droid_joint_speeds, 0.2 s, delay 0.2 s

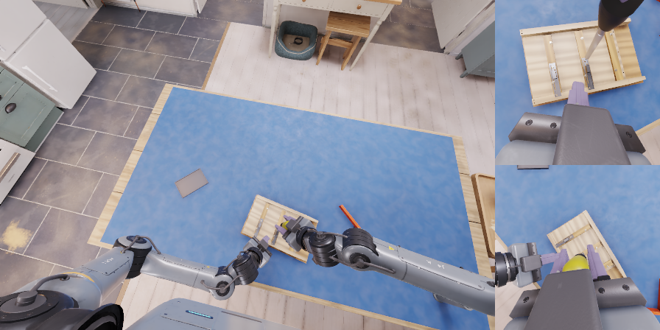R joints 52 59 -103 132 -24 -41 70, 289 -108 208, 28 42 -86, 84 -54 1, 37. L joints 11 20 -98 100 45 -55 24, 221 -64 83, 49 -31 -82, -53 -85 0, 0. Torso joints 743. Base. Camera 215 12 930, 35 8 -93, 21 -98 0

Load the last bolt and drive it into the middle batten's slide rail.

[0.00, -0.01, 0.00, -0.01, 0.00, 0.00, 0.00, 1.00, 0.00, 0.00, 0.00, 0.00, 0.00, 0.00, 0.00, 1.00, 0.000, 0.000, 0.000, 0.00]
